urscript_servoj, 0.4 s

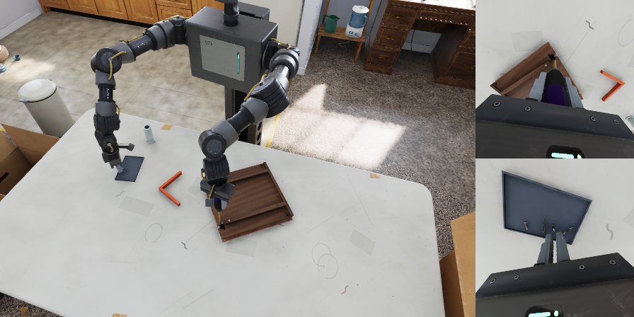R joints 95 18 -144 70 -40 21 -171, 616 -293 34, 0 0 -100, 64 77 0, 8. L joints 107 15 -131 60 -64 32 -43, 663 265 206, 0 0 -100, 0 -100 0, 33. Torso joints 738. Base. Camera 1174 589 1166, -58 -28 -76, -45 89 1
servoj([1.6581, 0.3148, -2.5187, 1.2135, -0.7017, 0.3627, -2.9878]) # right
rq_move(237) # right
servoj([1.8594, 0.2597, -2.2933, 1.0529, -1.1222, 0.5530, -0.7569]) # left
rq_move(177) # left
set_torso([0.738])
set_base([0.000, 0.000, 0.0000])

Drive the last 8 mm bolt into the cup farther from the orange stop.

servoj([1.6583, 0.3158, -2.5179, 1.2161, -0.7015, 0.3605, -2.9873]) # right
rq_move(234) # right
servoj([1.8468, 0.2953, -2.3050, 1.0602, -1.1052, 0.5346, -0.7813]) # left
rq_move(254) # left
set_base([0.000, 0.000, 0.0001])
